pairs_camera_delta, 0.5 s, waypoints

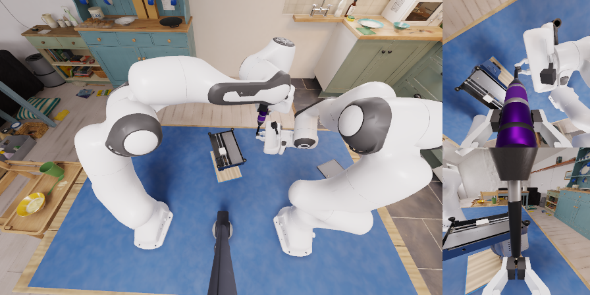R 203 -65 856, -98 -12 18, 21 -81 55, 3. L 192 -166 707, 1 54 84, 89 38 -25, 37. Camera 901, 0 -55 -83

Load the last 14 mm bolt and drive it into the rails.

R: position x=-1 y=+1 z=+1 rotation rx=+1.0 ry=-3.7 rz=+2.5 grip=+4 | L: position x=+0 y=-3 z=-4 rotation rx=+0.0 ry=+0.0 rz=+0.0 grip=-37
